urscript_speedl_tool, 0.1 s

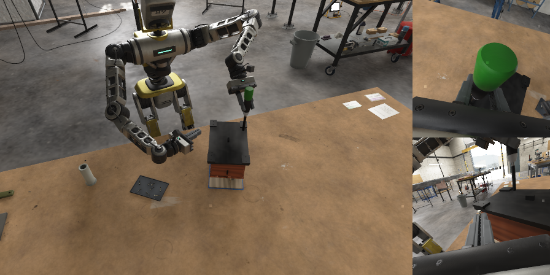R -36 765 802, 73 6 68, 69 0 -73, 2. L 173 640 820, 26 61 -75, -95 0 -33, 29. Base. Camera 960, 0 71 71, 100 0 0

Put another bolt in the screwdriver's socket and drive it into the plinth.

speedl(in_tool([0.000, 0.000, 0.000, 0.00, 0.00, 0.00]), a=5) # right
rq_move(247) # right
speedl(in_tool([-0.006, 0.005, 0.010, 0.00, 0.00, 0.00]), a=5) # left
rq_move(255) # left
set_base([0.000, 0.000, 0.00])
